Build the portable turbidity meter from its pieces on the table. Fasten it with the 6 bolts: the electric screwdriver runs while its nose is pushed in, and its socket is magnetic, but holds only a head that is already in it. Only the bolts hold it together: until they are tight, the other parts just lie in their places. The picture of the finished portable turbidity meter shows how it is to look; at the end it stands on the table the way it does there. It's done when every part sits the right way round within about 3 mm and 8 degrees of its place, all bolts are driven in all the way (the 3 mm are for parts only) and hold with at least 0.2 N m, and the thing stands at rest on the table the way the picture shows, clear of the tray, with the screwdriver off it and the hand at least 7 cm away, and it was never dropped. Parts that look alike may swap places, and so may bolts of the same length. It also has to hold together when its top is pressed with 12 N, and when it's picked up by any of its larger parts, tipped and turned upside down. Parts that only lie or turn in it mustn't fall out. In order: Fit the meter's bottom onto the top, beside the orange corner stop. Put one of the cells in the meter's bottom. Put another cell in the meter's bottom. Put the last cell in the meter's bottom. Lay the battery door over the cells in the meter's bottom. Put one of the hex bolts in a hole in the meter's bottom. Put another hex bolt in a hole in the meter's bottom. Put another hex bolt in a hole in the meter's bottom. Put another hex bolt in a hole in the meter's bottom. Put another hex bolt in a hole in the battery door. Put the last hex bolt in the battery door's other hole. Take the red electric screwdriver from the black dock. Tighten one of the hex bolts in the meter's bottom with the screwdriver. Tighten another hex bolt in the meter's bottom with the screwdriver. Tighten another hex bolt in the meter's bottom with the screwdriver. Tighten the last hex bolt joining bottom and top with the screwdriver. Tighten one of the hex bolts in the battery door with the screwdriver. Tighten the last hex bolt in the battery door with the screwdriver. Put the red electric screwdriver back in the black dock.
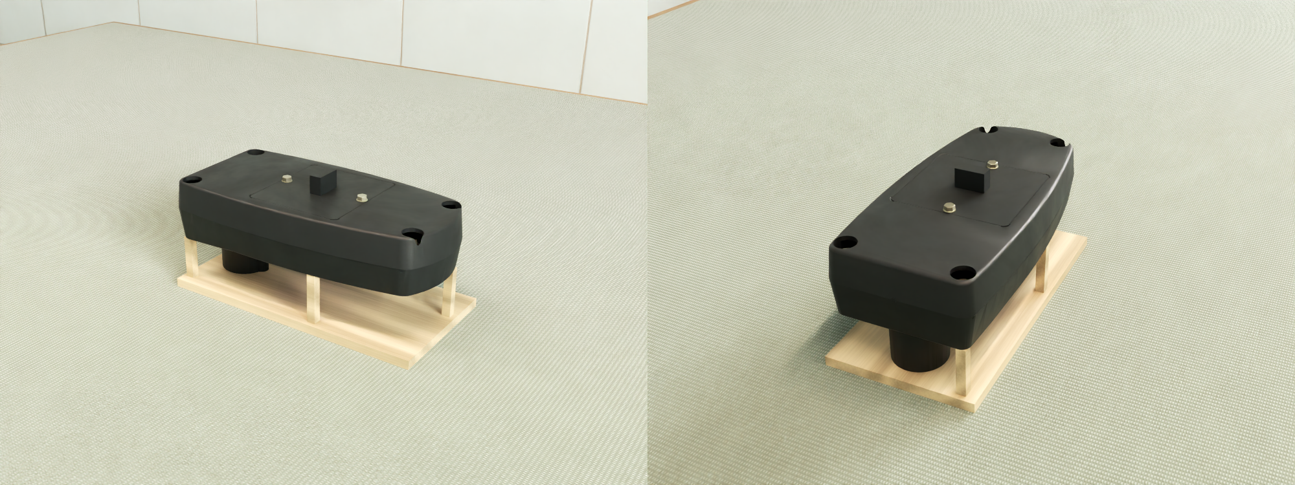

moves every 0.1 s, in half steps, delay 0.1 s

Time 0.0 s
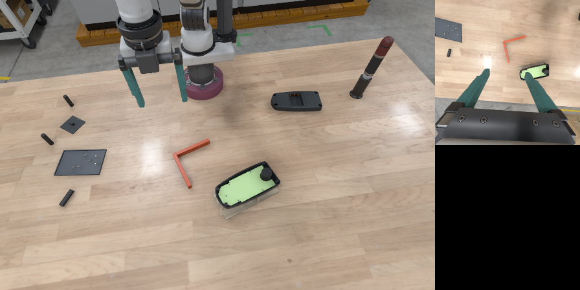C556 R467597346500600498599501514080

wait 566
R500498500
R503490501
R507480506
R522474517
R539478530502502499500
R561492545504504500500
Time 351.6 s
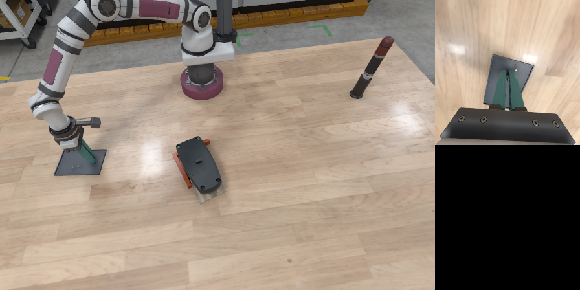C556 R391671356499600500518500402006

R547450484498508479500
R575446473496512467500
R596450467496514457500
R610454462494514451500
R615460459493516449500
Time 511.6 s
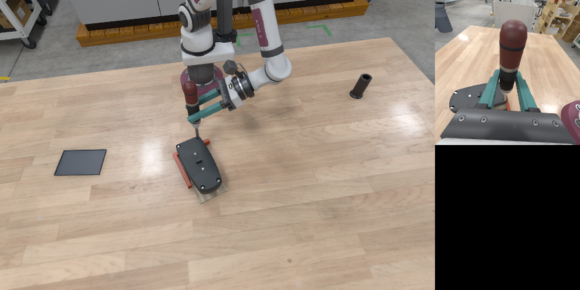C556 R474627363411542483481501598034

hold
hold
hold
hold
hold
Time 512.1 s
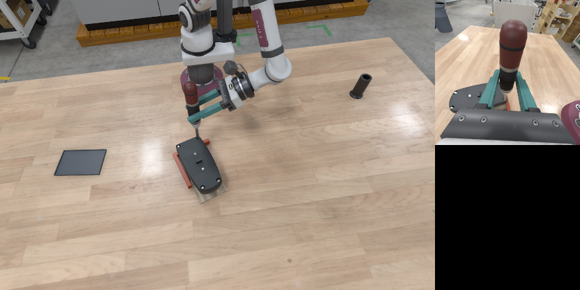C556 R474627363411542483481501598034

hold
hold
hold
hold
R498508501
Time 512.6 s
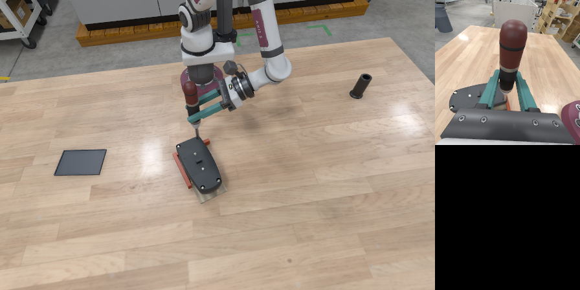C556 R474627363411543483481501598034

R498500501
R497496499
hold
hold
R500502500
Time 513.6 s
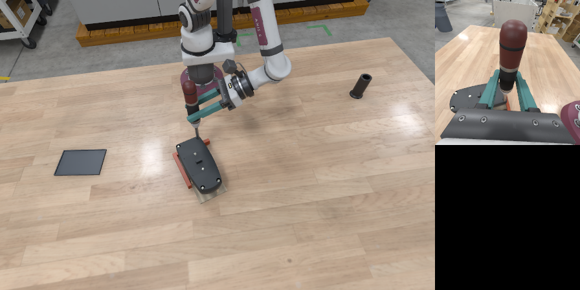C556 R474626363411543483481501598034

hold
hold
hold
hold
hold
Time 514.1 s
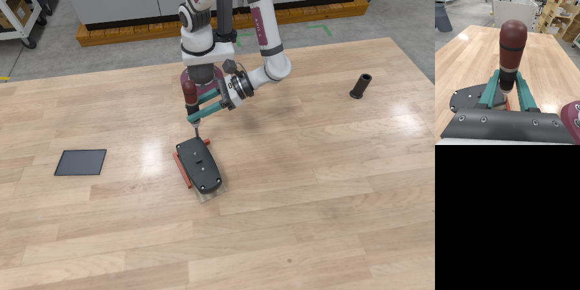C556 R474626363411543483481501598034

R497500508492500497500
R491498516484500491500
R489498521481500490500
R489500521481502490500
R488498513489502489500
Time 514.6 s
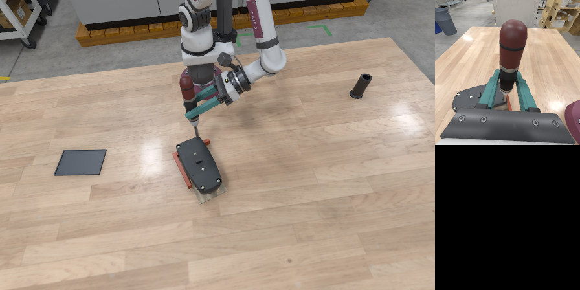C556 R472626366414546477481513597034

R486498503499502487500
R500498504497502499500
R518496512489502515500
R509496507493500509500
R485500495506498487500
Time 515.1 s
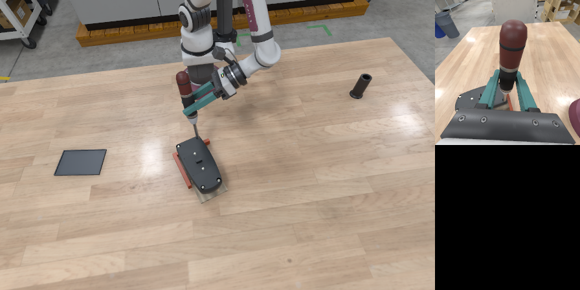C556 R473626368414544475482520596034

R490498497503500490500
R514494509492502514500
R509496507495500508500
R483500494505498485500
R481500495505500485500
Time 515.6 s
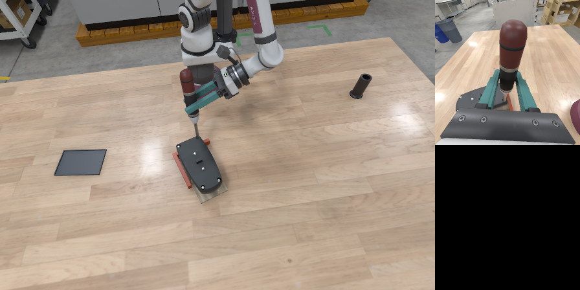C556 R472626368416547475482520596034

R500496504494500502500
R508494510493500509500
R504494505498500505500
R500490500503502503500
R499488496
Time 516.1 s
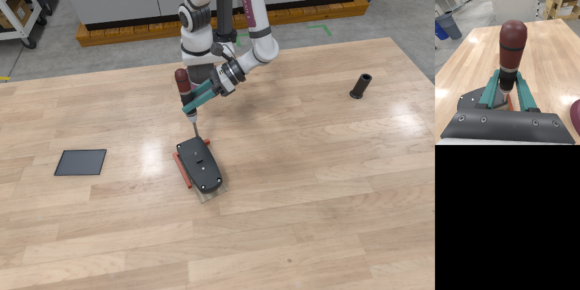C556 R471625369416548474482521596034

R497492497503500503500
hold
R500498500
hold
hold
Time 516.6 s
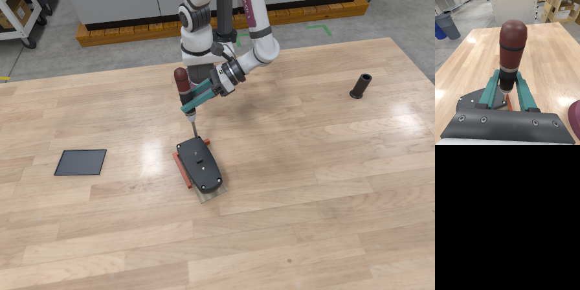C556 R470624368415547475482519597034

hold
hold
hold
hold
hold
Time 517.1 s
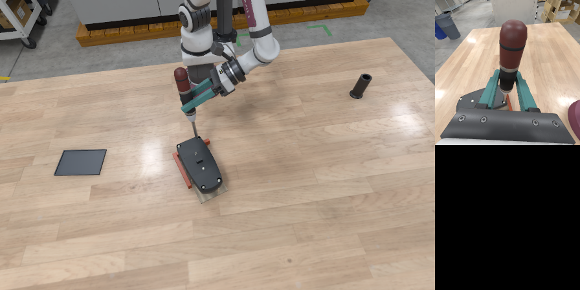C556 R470624368416547475482519597034

hold
hold
hold
hold
hold
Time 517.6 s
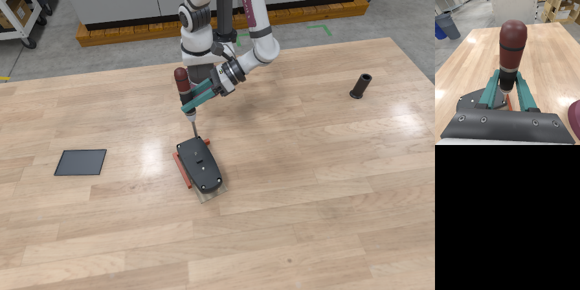C556 R470624368416547475482519597034

hold
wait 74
R499496498
R496488495501500502500
R487478490505500502500
R473468476511500506500
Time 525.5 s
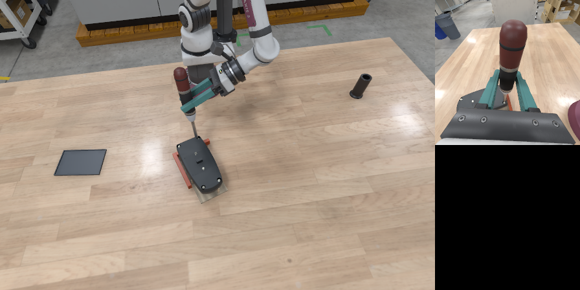C556 R470622368415547475482519597034

R461464461514500509500
R457472450517498511500
R459484449517498511500
R468496461512498508500
R480502476507498506500
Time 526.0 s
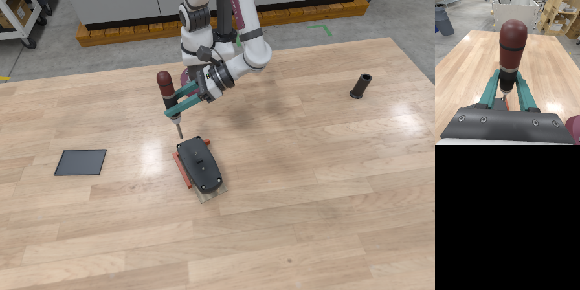C556 R460616357412544482482503598034

R491504488
hold
hold
hold
hold
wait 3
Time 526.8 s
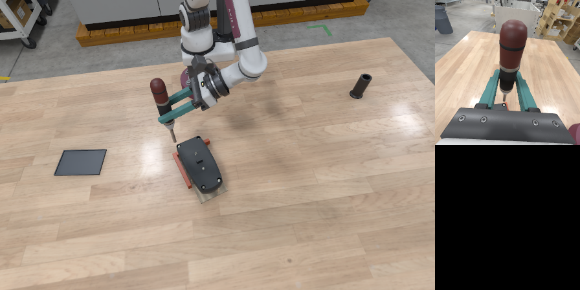C556 R458617355411543482481501598034

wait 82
R502504499
R507518502
R510530505
R510530503
R505522502
R503512501
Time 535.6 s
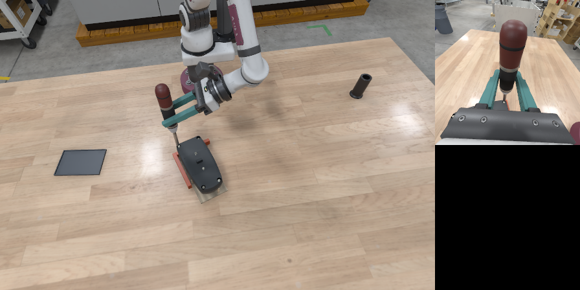C556 R460623355411543482481501598034

hold
R498500501
R497500499
R499500498
R501500497
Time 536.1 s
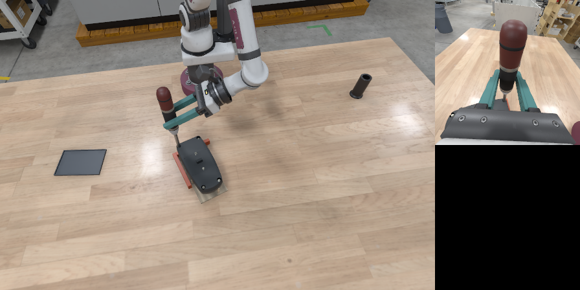C556 R460624355412543482481501598034

R502500499
R503502501
R501502502
R498504501
R498506501
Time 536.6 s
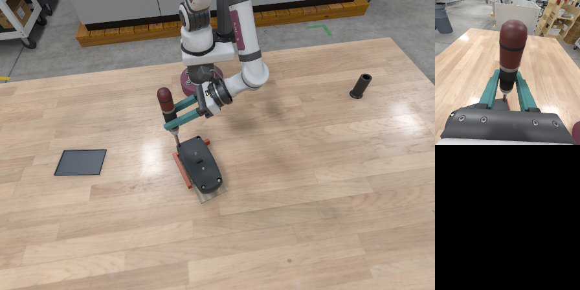C556 R460625355411543482481501598034

R500508500
R500508500
R497508499
R497508499
hold
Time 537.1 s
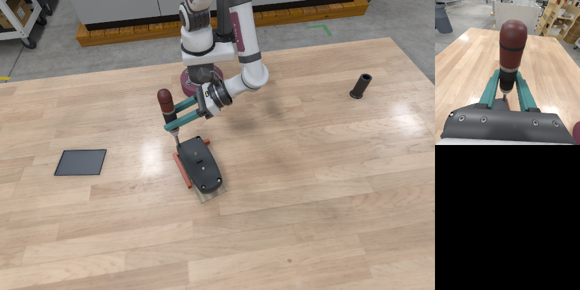C556 R460626355411543482481501598034

hold
hold
hold
hold
hold
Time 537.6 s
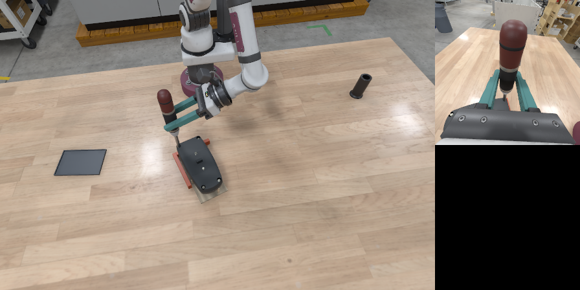C556 R460626355411543482481501598034

hold
R498506501
R500508500
R500510500
hold
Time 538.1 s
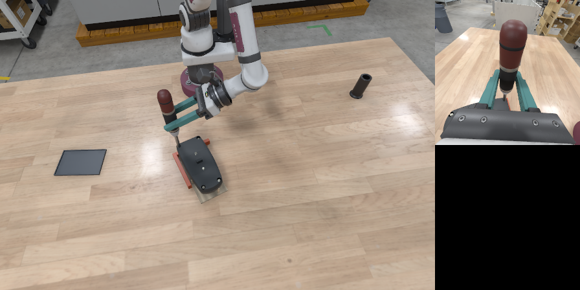C556 R460626355411543482481501598034

R498512501
hold
R497514499
R497514499
R497516499
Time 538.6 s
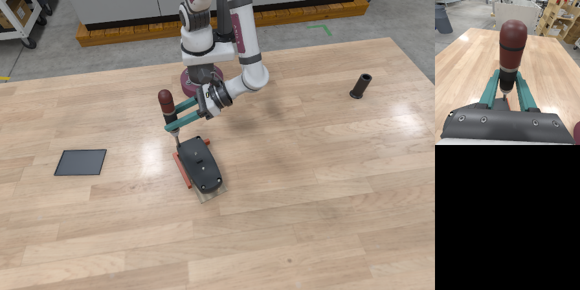C556 R460626355411542482481501598034

hold
hold
hold
R496516500
hold
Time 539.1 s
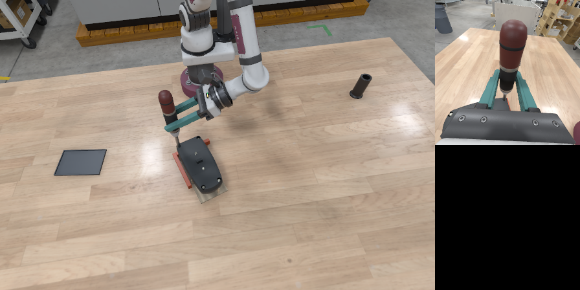C556 R460626355411542482481501598034

hold
hold
hold
hold
hold
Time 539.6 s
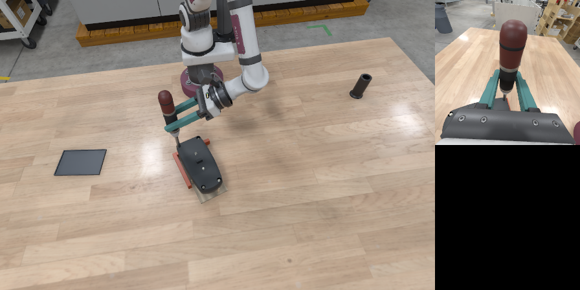C556 R460627355411542482481501598034

hold
hold
hold
R498510501499500498500
R498502501
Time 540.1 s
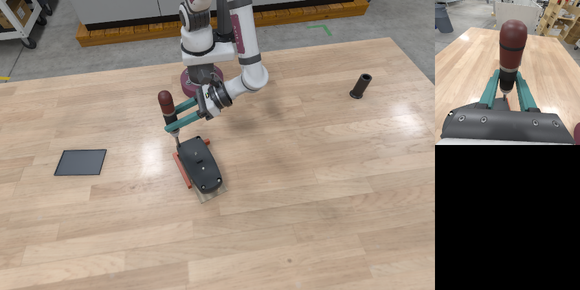C556 R460627355411543482481501598034

R497498499
hold
R500502500
R500502500
hold
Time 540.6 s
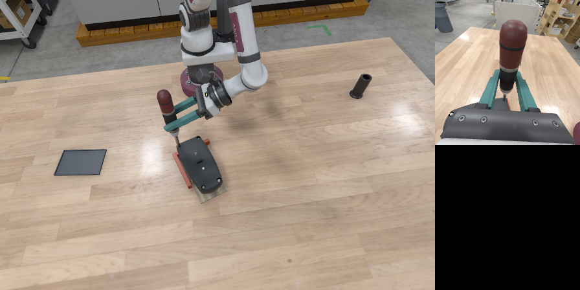C556 R460626355412543482480501598034

hold
hold
hold
hold
hold
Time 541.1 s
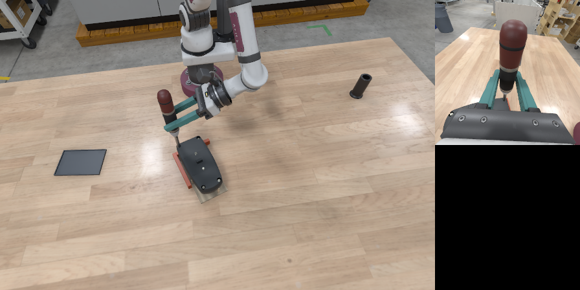C556 R460626355412543482480501598034

hold
hold
hold
hold
hold
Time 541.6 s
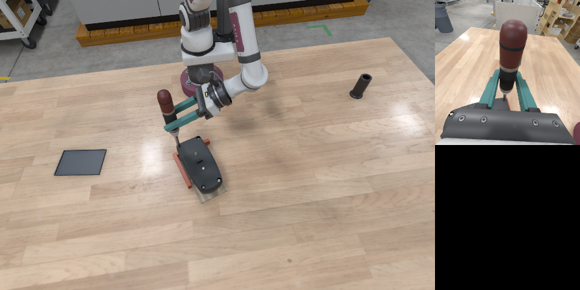C556 R460626355412543482480501598034

hold
R496502506495500498500
R492500514486500492500
R489498521481502490500
R487500522481502490500
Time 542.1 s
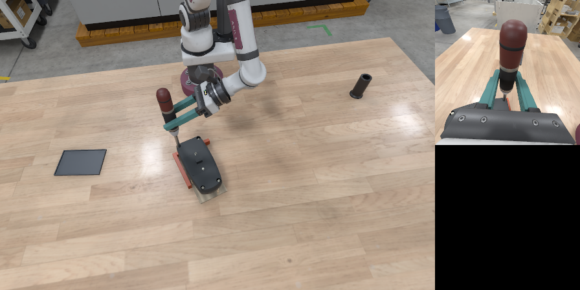C556 R459626357413545478479508598034

R487500516487502488500
R483500505497502486500
R495498504499502496500
R514494514491502516500
R513494510494500511500
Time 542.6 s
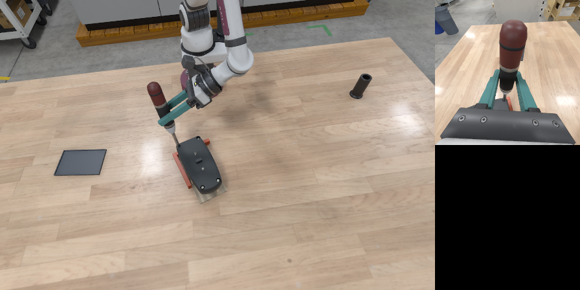C556 R456626360416548475481518597034

R486500497505500490500
R486500497505500490500
R510494509494502511500
R513494510494500511500
R488500496506498489500
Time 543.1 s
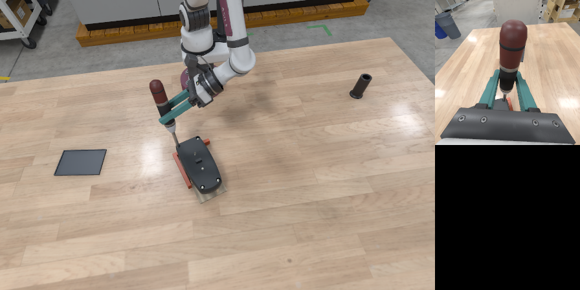C556 R458626361414544473481521596034

R480502493508500482500
R497498503497500499500
R510494509493500509500
R507492506
R500492500503502501500
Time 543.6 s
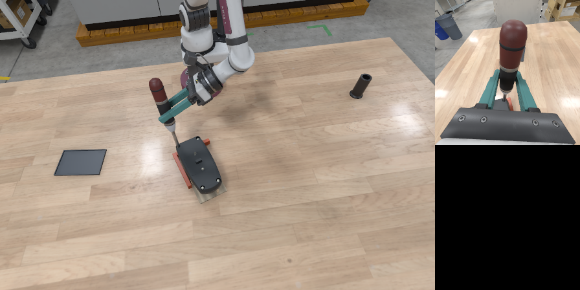C556 R456625362416547472481522596034

R497490497505500502500
R499492496505500502500
hold
hold
hold
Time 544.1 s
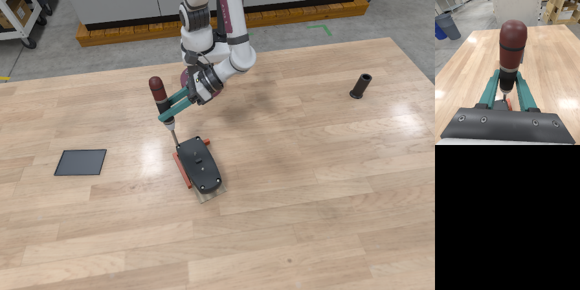C556 R456624361416547474482519596034

hold
hold
hold
hold
hold
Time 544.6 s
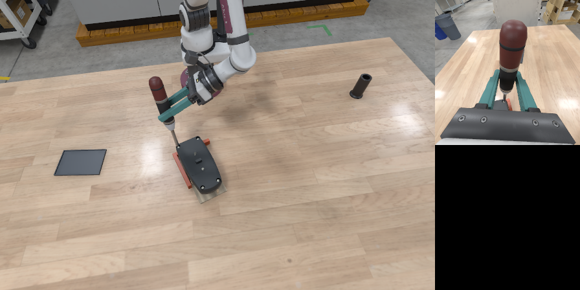C556 R456624361416547474482519596034

hold
hold
hold
hold
hold
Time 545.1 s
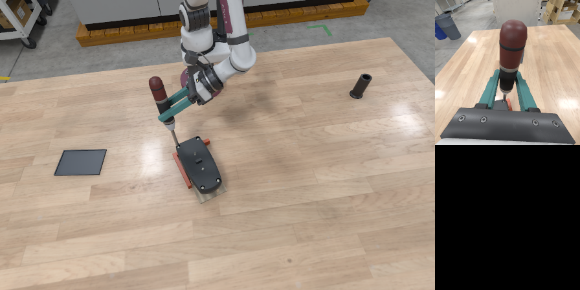C556 R456624361416547474482519596034

hold
hold
hold
hold
hold
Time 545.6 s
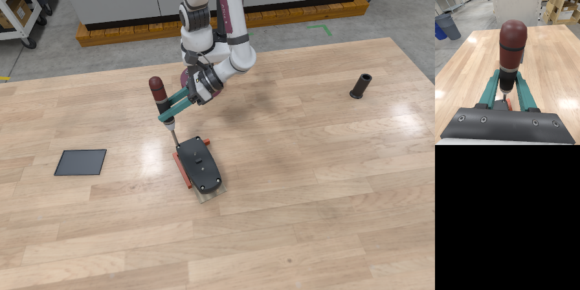C556 R456624361416547474482519596034

hold
hold
hold
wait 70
R504490494501498502500
R509480484501496502500
